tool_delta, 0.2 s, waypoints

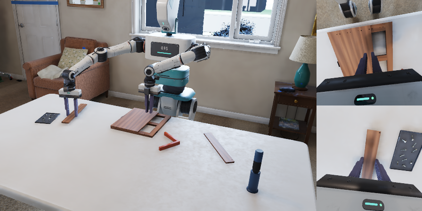R -526 746 1665, 0 100 -1, -99 0 13, 44. L -36 697 1641, 0 100 0, 92 0 -39, 16. Base. Camera 767, 1 37 93, 100 -3 0

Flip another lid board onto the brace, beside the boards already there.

R500500482500500500487 L500500500
